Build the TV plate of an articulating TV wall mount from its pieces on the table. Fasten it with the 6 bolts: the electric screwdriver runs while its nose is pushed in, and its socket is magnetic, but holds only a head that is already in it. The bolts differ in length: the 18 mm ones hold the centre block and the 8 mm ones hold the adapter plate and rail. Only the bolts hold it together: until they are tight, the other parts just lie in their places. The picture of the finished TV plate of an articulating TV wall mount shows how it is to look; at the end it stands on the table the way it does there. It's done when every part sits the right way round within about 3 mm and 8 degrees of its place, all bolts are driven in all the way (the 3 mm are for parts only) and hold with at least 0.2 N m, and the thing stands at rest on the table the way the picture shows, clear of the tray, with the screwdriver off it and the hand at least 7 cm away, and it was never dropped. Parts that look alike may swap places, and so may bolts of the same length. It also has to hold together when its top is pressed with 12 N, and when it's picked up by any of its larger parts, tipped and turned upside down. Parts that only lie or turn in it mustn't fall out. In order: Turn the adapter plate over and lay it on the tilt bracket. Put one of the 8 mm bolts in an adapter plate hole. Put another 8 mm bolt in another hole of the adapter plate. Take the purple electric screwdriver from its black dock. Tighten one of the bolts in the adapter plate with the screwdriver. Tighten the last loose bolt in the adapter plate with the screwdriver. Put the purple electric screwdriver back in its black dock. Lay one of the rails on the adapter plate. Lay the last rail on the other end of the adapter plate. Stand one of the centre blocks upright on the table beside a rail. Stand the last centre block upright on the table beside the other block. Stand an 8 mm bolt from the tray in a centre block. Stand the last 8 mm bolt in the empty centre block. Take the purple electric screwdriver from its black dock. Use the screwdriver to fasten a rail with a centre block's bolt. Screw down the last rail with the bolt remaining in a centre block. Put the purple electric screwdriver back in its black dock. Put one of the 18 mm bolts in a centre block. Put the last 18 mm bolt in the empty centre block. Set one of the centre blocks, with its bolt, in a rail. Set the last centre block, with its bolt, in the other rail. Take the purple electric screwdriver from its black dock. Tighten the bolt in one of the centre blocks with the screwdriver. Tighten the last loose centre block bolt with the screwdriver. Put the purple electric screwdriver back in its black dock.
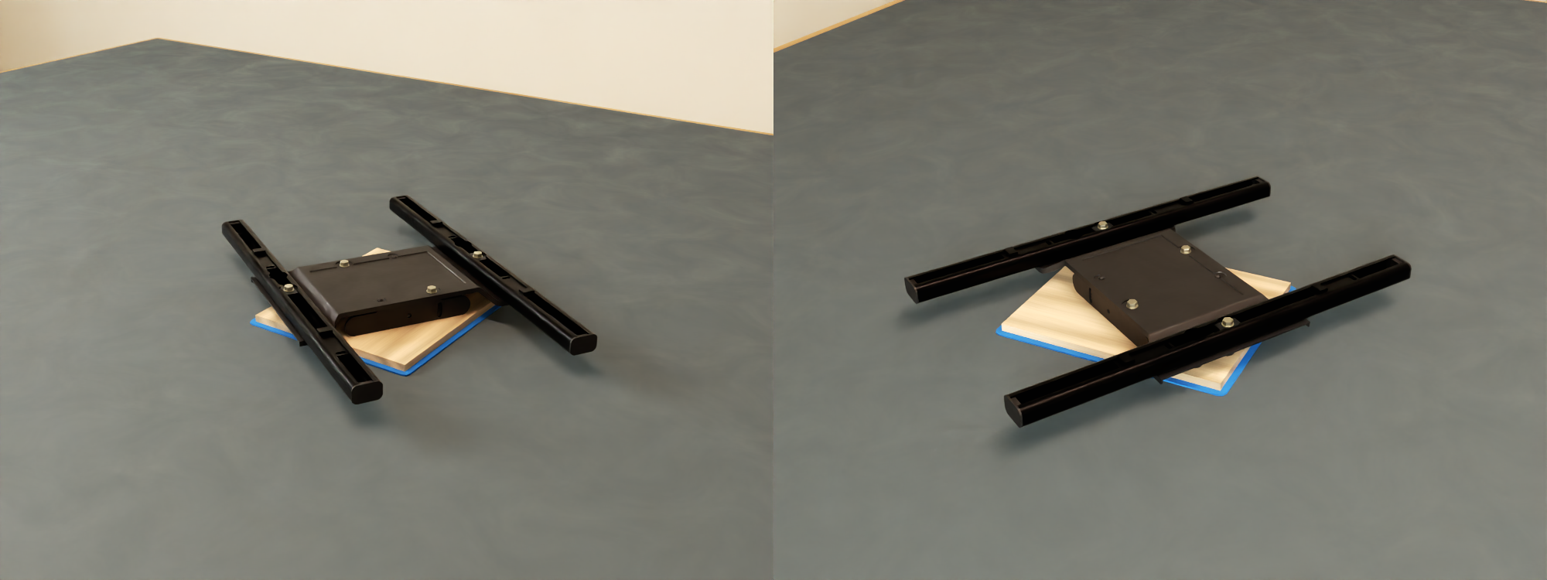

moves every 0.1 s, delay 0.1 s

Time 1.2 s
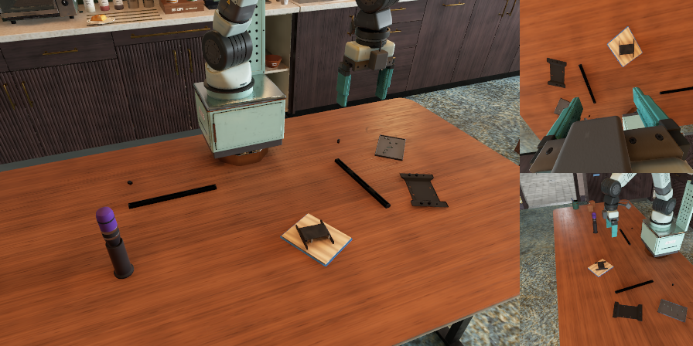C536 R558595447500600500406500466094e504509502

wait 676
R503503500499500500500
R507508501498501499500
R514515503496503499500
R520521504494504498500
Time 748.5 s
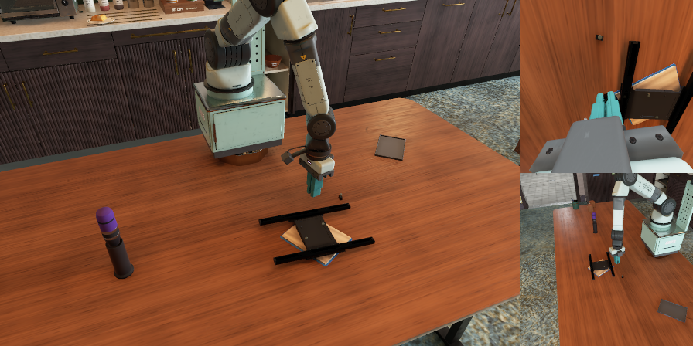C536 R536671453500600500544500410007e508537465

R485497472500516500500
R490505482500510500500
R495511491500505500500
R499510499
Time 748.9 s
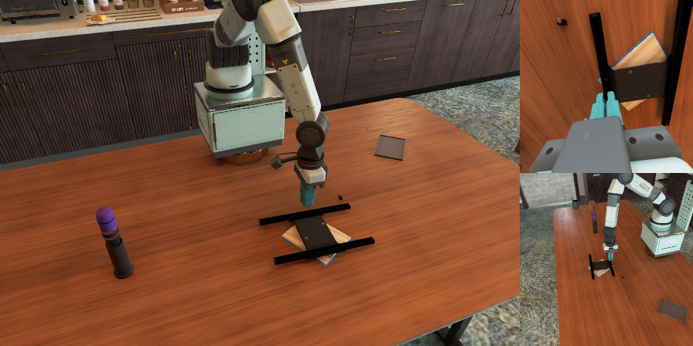C536 R531671443500600500526500404007e499538460

R500505500
R501501500
hold
hold
hold
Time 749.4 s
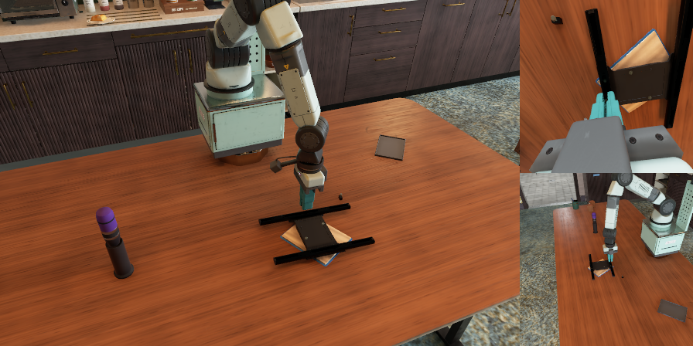C536 R531673443500600500526500403007e500540459

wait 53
R500502500
R500505499
R501508499
R501508499
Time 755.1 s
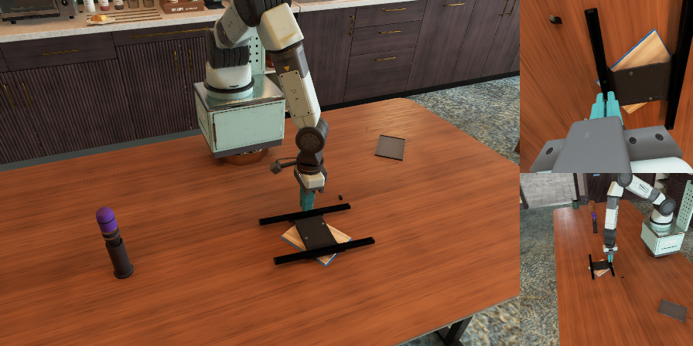C536 R531674442500600500526500403007e500541459

R500506499
hold
R500501500
hold
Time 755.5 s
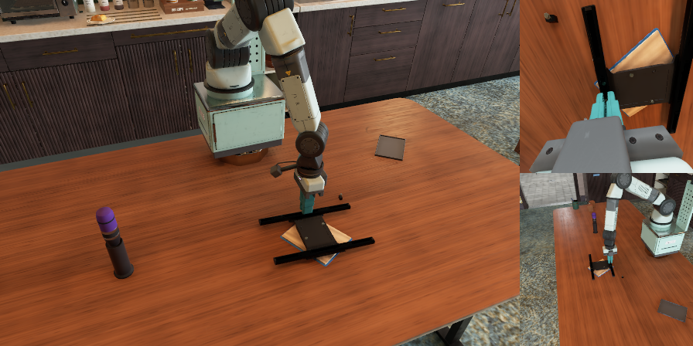C536 R531676442500600500526500403007e502543458

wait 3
R500501501
R499502501
R499504501
R500504500
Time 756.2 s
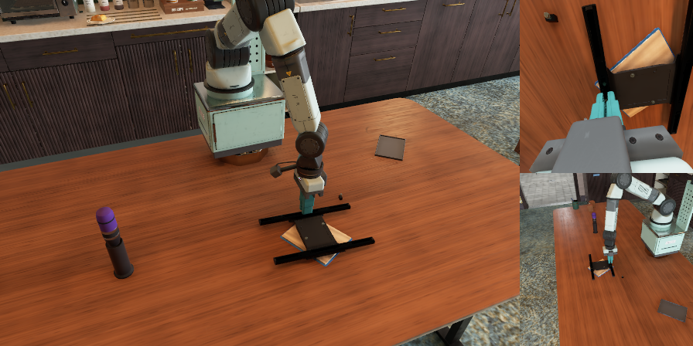C536 R531677442500600500526500403007e502543458

R500504500
R500504500
R500504500
R500500500
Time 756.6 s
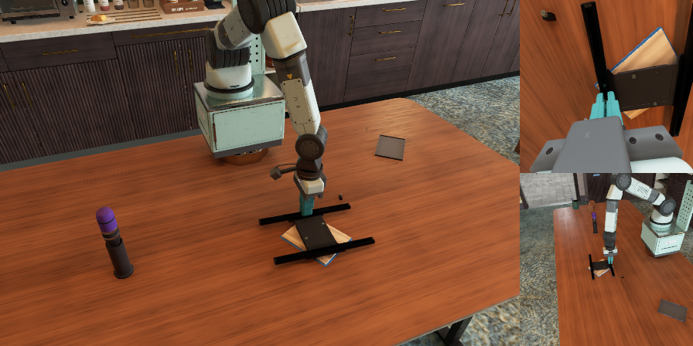C536 R531678442500600500526500403007e503544457

hold
hold
hold
hold
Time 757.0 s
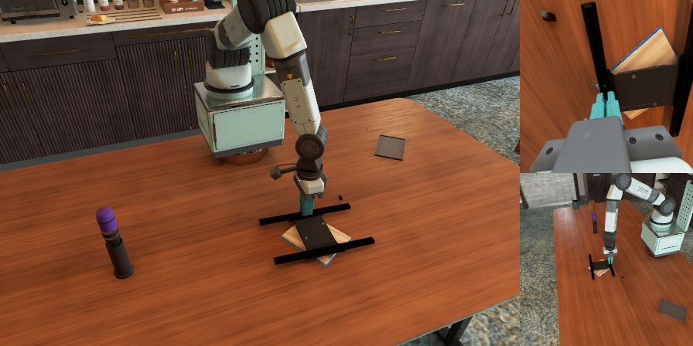C536 R531678442500600500526500403007e503544457

hold
hold
R500500500500500500515
R500500500500500500510
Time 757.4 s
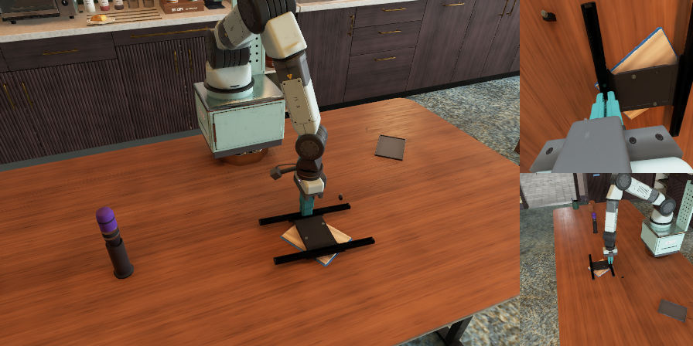C536 R531678442500600500526500403007e503544457

hold
hold
hold
hold
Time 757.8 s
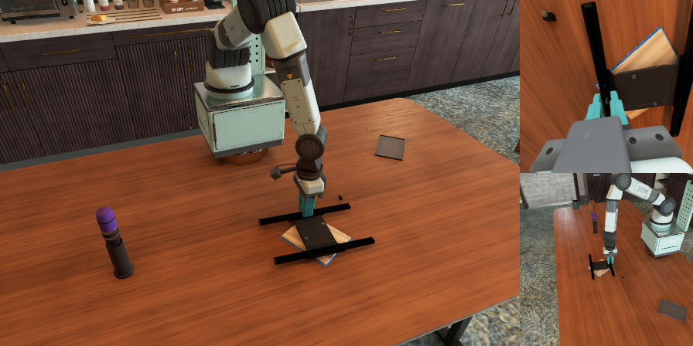C536 R531678442500600500526500403017e503544457

hold
hold
hold
hold
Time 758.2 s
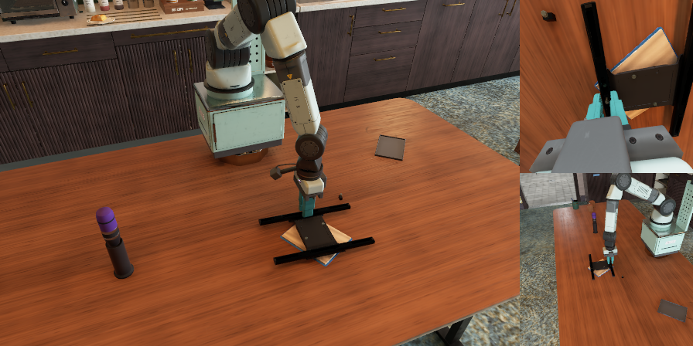C536 R531678442500600500526500403017e503544457

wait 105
R500496500
R500489500
R502483502500497500500
R506478505500492500500
R510478507500487500505
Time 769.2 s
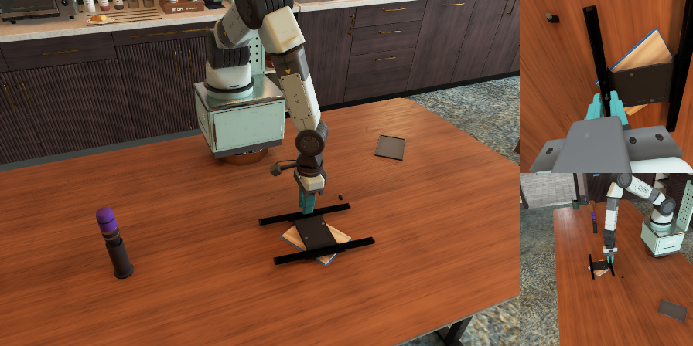C536 R531674443500600500527500404017e501541459

R513481507500484500500
R514485508500482500503
R515486509500481500500
R515487509500481500500
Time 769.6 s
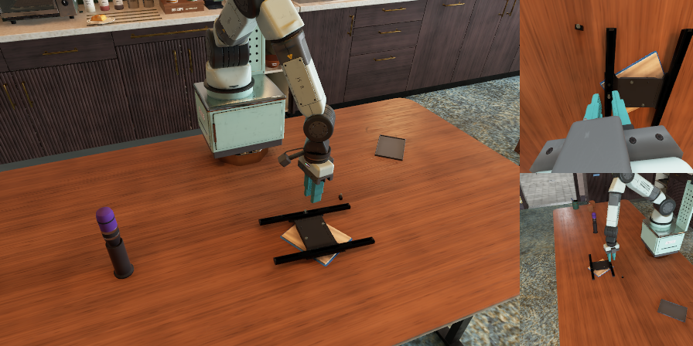C536 R536666446500600499547499412022e499536461

R514489509500481500500
R514491509501482500500
R514494510501482500500
R514497510500482500503
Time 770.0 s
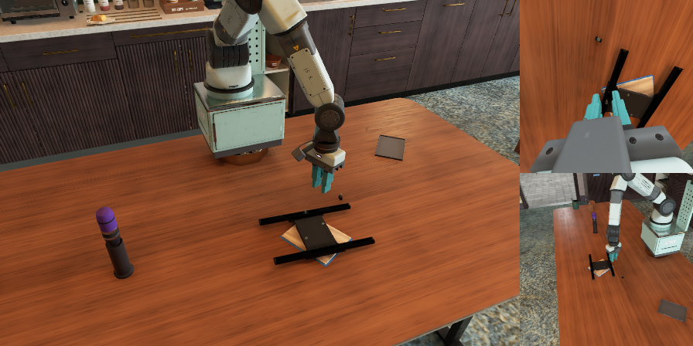C536 R542661449500600500569500428021e499534463

R514499510500481500500
R514501511500481500505
R514503510500482500500
R514504511500481500500
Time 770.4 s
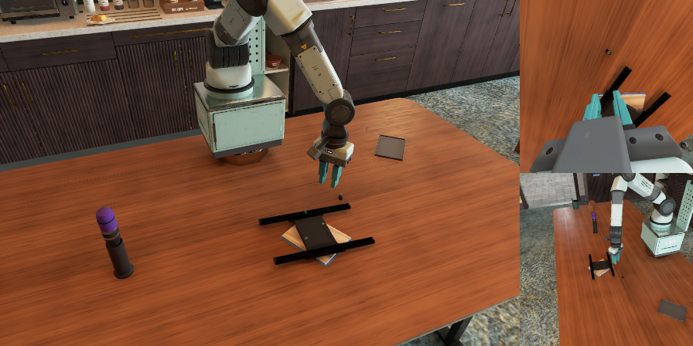C536 R547661454500600500586500448025e501536462

R514506511500481500500
R513509512500482500503
R513511512500482500500
R512512512500482500500
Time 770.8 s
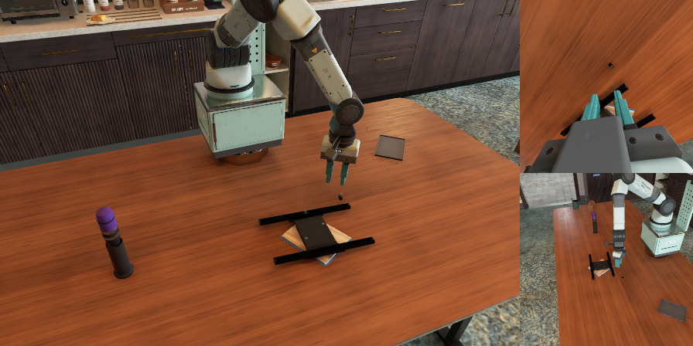C536 R553663458500600500596500473028e505539462

R513513513500481500500
R512515512500483499500
R511518510500484499500
R507519507500488500505
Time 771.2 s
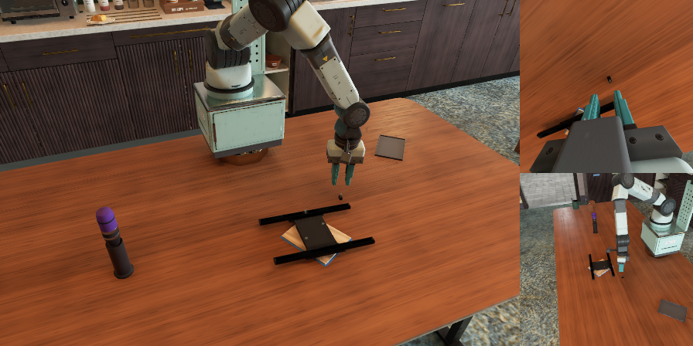C536 R558669463500600500600500499028e510544461

R503517503
R501512501
R501505500500500500497
hold
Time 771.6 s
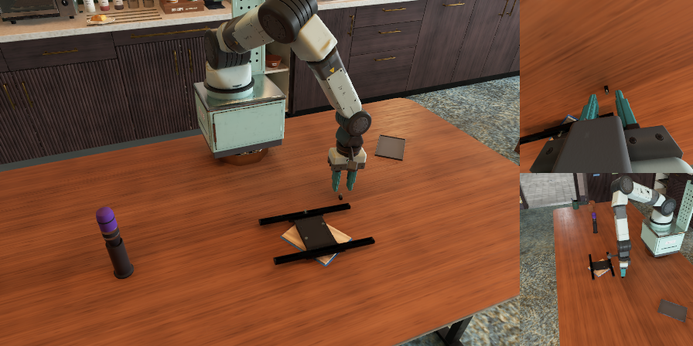C536 R560676465500600500600500510033e515549460

hold
hold
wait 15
R500501500500500500490
R500506500500499500500
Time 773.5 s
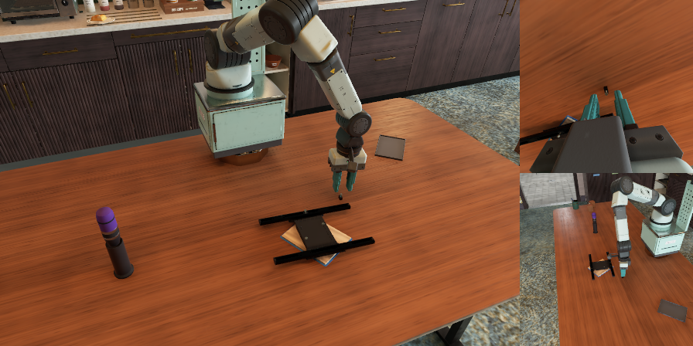C536 R560676465500600500600500510030e515550460

R500512500500498500490
R500514500
R500514500
R499513500
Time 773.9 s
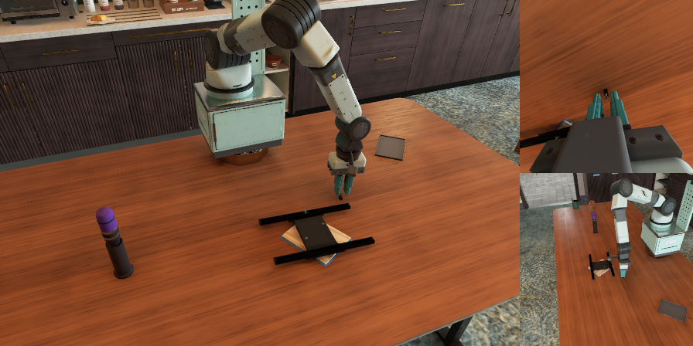C536 R560680465500600500599500511018e517552459

R500511500
hold
R500502500
hold
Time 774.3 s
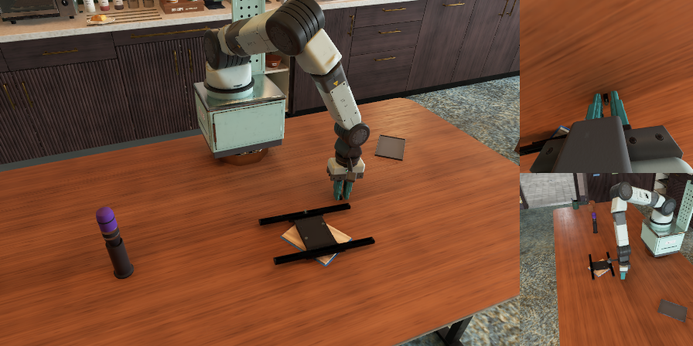C536 R560684465500600500599500511018e519555459

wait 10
R500500500500500500482
hold
hold
hold
hold
hold
hold
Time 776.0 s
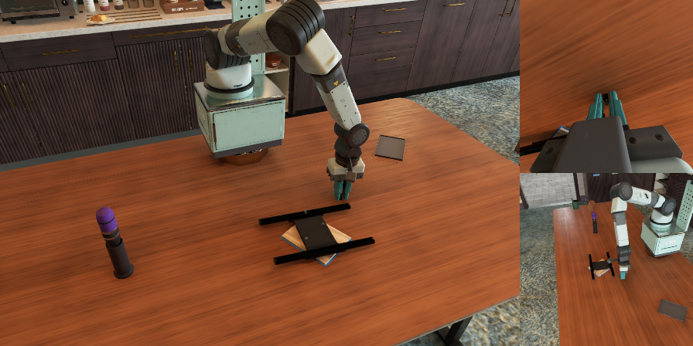C536 R560684465500600500599500511008e519555459

hold
hold
hold
hold
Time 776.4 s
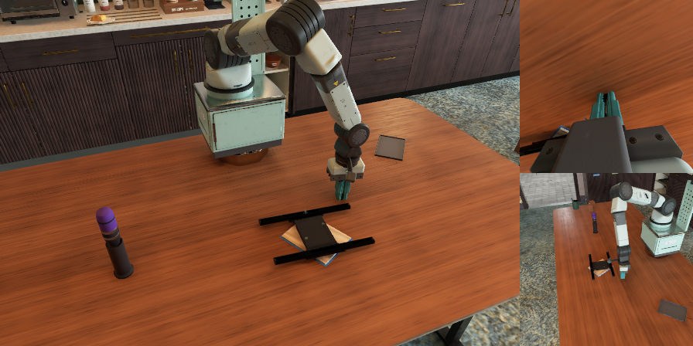C536 R560684465500600500599500511007e519555459

hold
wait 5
R500499500
R500493500
R500485499500501500500
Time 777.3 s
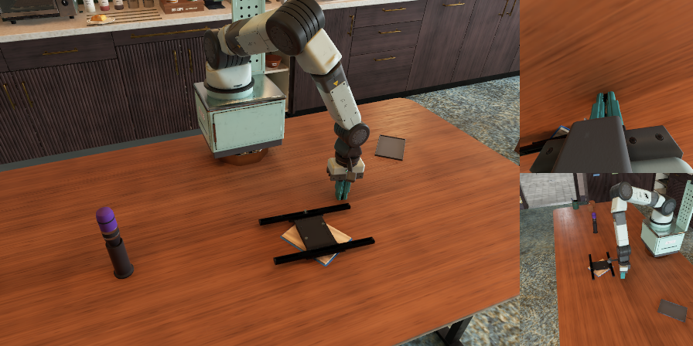C536 R560684465500600500599500511007e519555459

R499478493500505500500
R499475487500510500500
R497475480500514500500
R496476476500517499500
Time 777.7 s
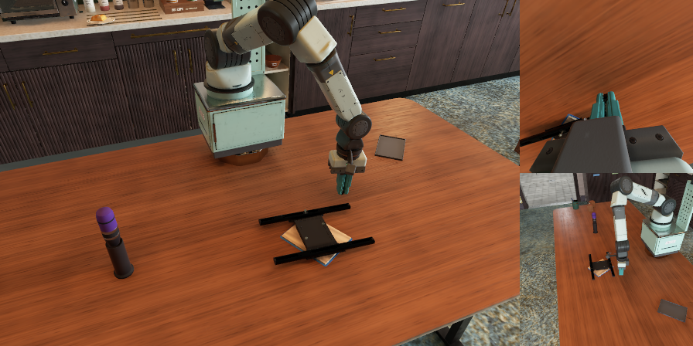C536 R560675462500600500600500502007e514550459

R494477473500519500500
R495478474500519500500
R495481474500519500500
R494485475500519500500
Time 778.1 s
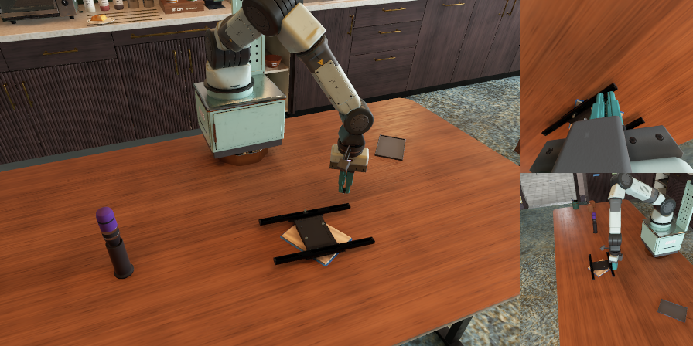C536 R558665451501600500597499475007e506544458

R492489474500519500500
R492492474500519500500
R492495473500519500500
R491498473500519500500
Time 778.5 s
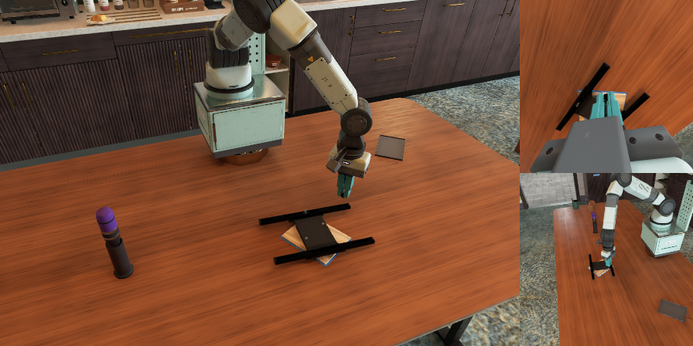C536 R555661440500600500587500450007e502543458

R490500473499518500500
R489501474499518500500
R488503474500519500500
R487506473500519500500
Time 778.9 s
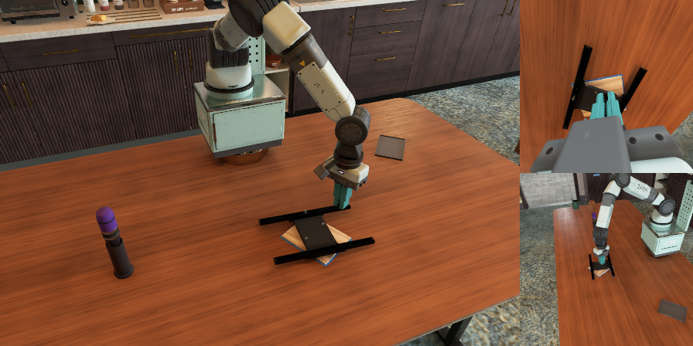C536 R551661429500600499570499429007e499544456

R486507473500519500500
R486508473500519500500
R486508474500518500500
R485510474499518500500
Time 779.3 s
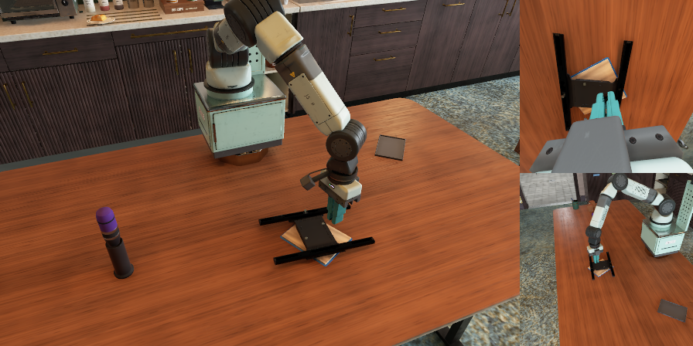C536 R545664418500600500548500412007e497548453

R487512477499517500500
R489515481500514500500
R494516488500508500500
R497515494500504500500
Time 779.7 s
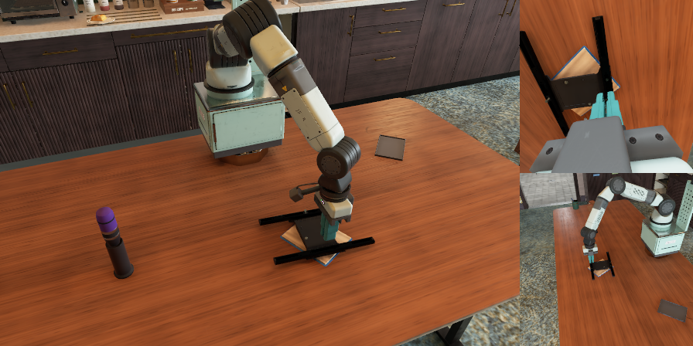C536 R540669409500600500527500404007e496554450

R500509499
R500503500
hold
hold
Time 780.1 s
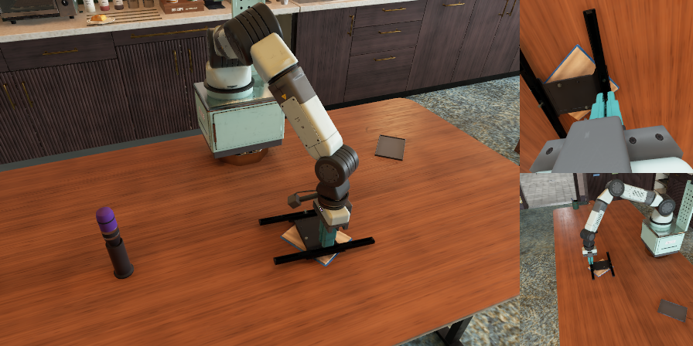C536 R540672408500600499526499403007e496557449

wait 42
R500502500
R500506500
R500508500
R500509500
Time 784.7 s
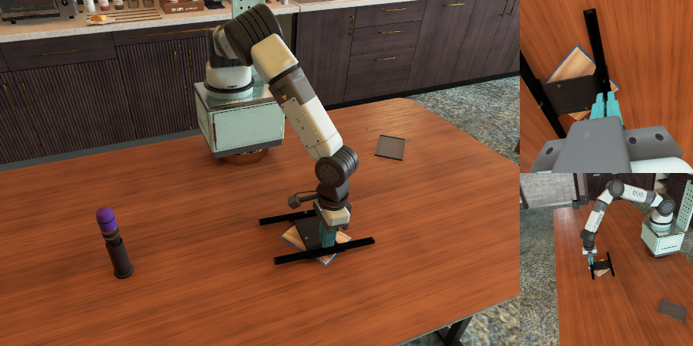C536 R540673408500600499526499403007e496558448

R500506500
hold
hold
hold
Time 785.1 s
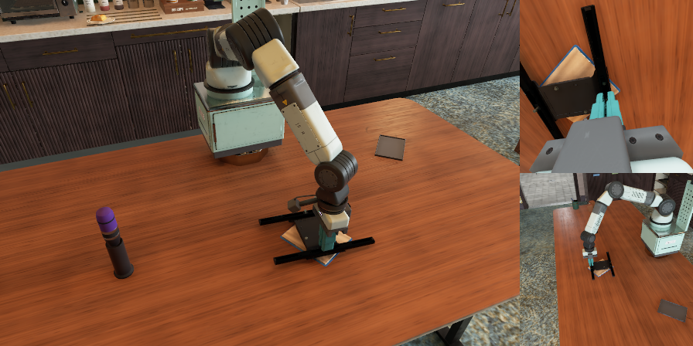C536 R540676408500600499526499403007e497560448

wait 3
R500501500
R500503500
R500504500
R500504500
R500504500
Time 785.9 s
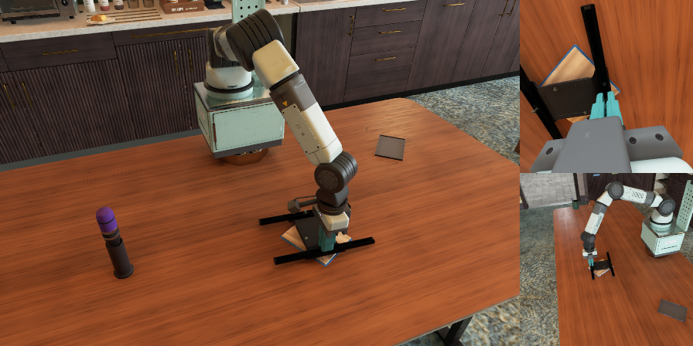C536 R540677408500600499526499403007e497560448

R500504500
R500504500
R500504500
R500500500
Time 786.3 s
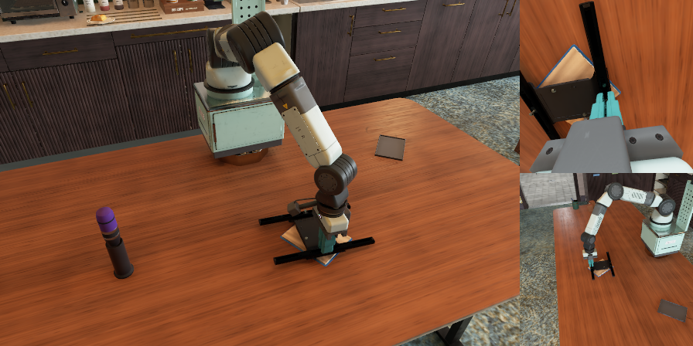C536 R540678408500600499526499403007e497561447

hold
hold
hold
hold
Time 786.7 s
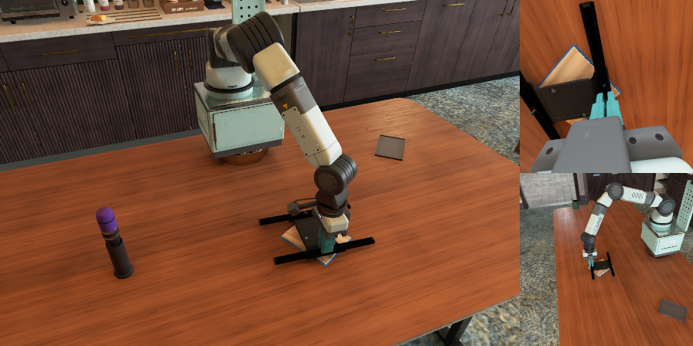C536 R540678408500600499526499403007e497561447

hold
R500500500500500500515
R500500500500500500510
hold
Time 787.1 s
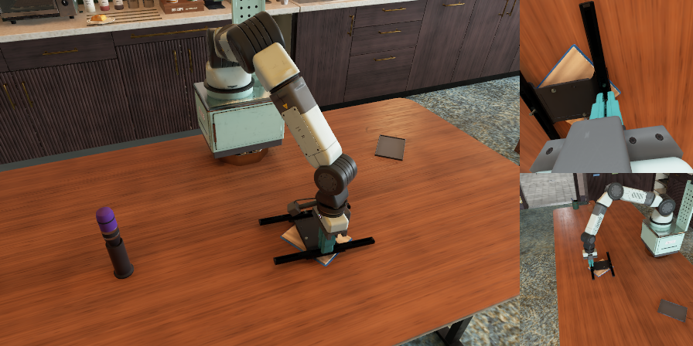C536 R540678408500600499526499403007e497561447

hold
hold
hold
hold
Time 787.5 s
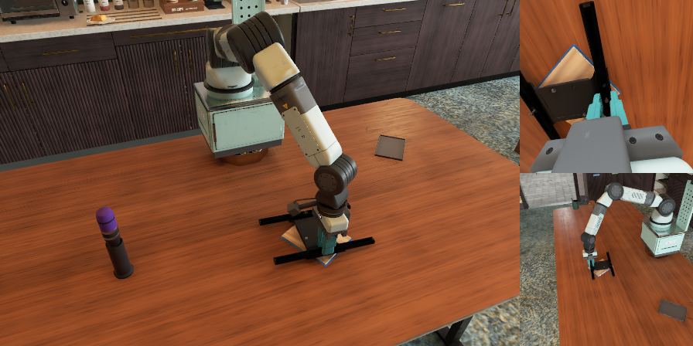C536 R540678408500600499526499403017e497561447

hold
hold
hold
hold
